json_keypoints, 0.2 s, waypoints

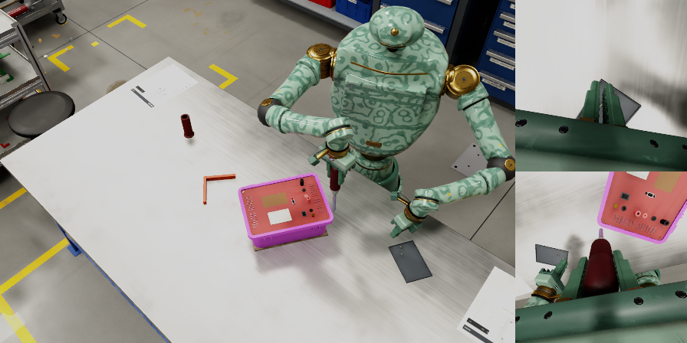R 487 -85 329, 0 3 -100, -50 -87 -3, 35. L 476 139 81, 7 -31 -95, -76 60 -25, 7. Base. Camera 1463 47 1521, -60 -24 -76, -31 95 -6
{"right": {"points": [487.0, -89.5, 449.1, 500.5, -61.7, 330.0, 473.4, -109.2, 328.4]}, "left": {"points": [468.0, 176.4, 194.6, 466.3, 147.4, 77.4, 486.6, 131.5, 84.1]}, "base": [0.0, 0.0, 0.000]}

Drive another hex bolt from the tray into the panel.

{"right": {"points": [489.4, -95.2, 435.6, 498.2, -75.6, 315.7, 480.8, -114.1, 315.6]}, "left": {"points": [486.2, 182.3, 195.5, 487.6, 179.7, 74.7, 505.4, 158.0, 78.7]}}
